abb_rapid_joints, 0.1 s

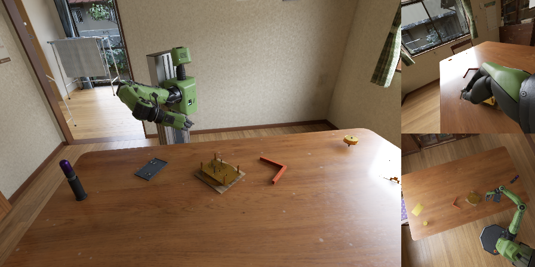R joints -13 119 72 68 162, 491 -399 988, -7 77 -63, 100 10 1, 0, tips 16 40 124, 16 56 125, 7 44 66, -10 42 58. Torso joints 410. Base. Camera 1114 -997 1440, -58 63 -51, 76 65 -6
MoveAbsJ [-13.1,118.7,72.5,67.5,161.8], vmax, fine, tool0;
g_MoveTo 0.0;
Set_thumb [16.3,40.3,123.7];
Set_index [16.1,56.1,125.1];
Set_middle [6.8,43.8,66.3];
Set_ring [-10.3,42.2,58.5];
Set_torso [410.2];
Set_base [0.0,0.0,0.0];

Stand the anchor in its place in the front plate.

MoveAbsJ [-13.8,117.9,68.6,70.8,161.6], vmax, fine, tool0;
g_MoveTo 0.3;
Set_thumb [16.4,43.0,122.8];
Set_index [16.8,52.7,123.8];
Set_middle [6.8,43.9,66.3];
Set_ring [-10.3,42.2,58.4];
Set_base [-15.5,-0.4,2.8];
